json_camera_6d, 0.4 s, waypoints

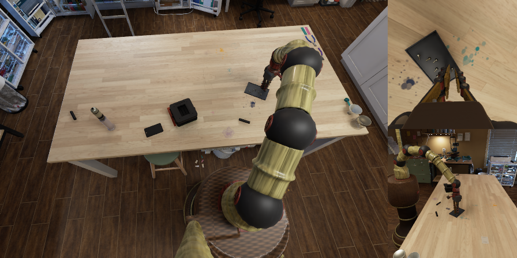R 471 -277 1144, 11 35 93, 80 -58 13, 13. Base. Camera 966, 0 -42 -91
{"arm": {"position": [0.471, -0.277, 1.144], "rotation": [-0.585, -0.733, 0.346, 0.804, -0.581, 0.129], "gripper": 0.013}, "base": [0.000, 0.000, 0.000]}

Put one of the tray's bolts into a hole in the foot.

{"arm": {"position": [0.473, -0.271, 1.149], "rotation": [-0.585, -0.733, 0.347, 0.804, -0.581, 0.129], "gripper": 0.013}, "base": [0.000, 0.000, 0.000]}
